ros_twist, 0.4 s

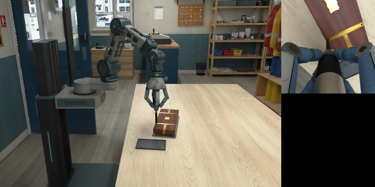R 502 -240 917, -2 -5 -100, 12 -99 5, 23, tips 0 -26 155, 28 0 156, 0 16 156, -15 0 156. Base. Camera 430 -1495 1374, -1 95 -30, 100 1 -1

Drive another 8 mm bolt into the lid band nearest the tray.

twist: {linear: {x: -0.001, y: 0.001, z: 0.017}, angular: {x: 0.00, y: 0.00, z: 0.00}}
gripper: {position: 0.008}
thumb: {thumb_x: 0.000, thumb_y: 0.000, thumb_z: 0.000}
index: {index_x: 0.000, index_y: 0.000, index_z: 0.000}
middle: {middle_x: 0.000, middle_y: 0.000, middle_z: 0.000}
ring: {ring_x: 0.000, ring_y: 0.000, ring_z: 0.000}
cmd_vel: {linear: {x: 0.000, y: 0.000}, angular: {z: 0.000}}
